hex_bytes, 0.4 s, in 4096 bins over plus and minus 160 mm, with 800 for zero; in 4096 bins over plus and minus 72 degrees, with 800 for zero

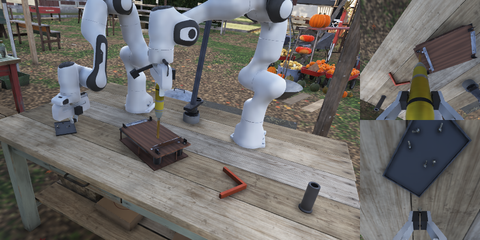R -489 577 1116, 1 100 -1, 44 0 90, 2. L -51 304 874, 2 100 0, -30 1 95, 34. Camera 648, 3 43 90, 100 -8 0

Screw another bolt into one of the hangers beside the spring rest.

67985271F7E57AFC18FFC82A9E264A800804821FFF
